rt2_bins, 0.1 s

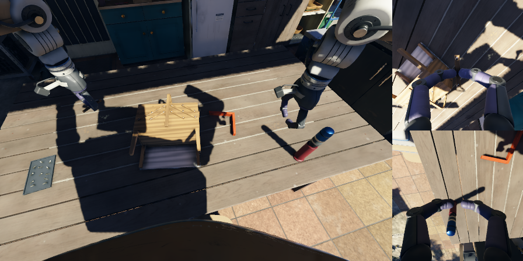R 419 -286 251, 0 0 -100, 100 5 0, 11, tips 0 -14 130, 0 14 130. L 484 363 241, 0 0 -100, 60 80 0, 3, tips 0 10 130, 0 -10 130. Base. Head 0 55. Camera 92 1 662, 57 0 -82, 0 -100 0

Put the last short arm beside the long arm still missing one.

0 128 128 128 128 128 128 232 128 128 128 128 128 128 128 128 128 128 128 128 255 128 128 128 128 128 128 128 128 118 128 128
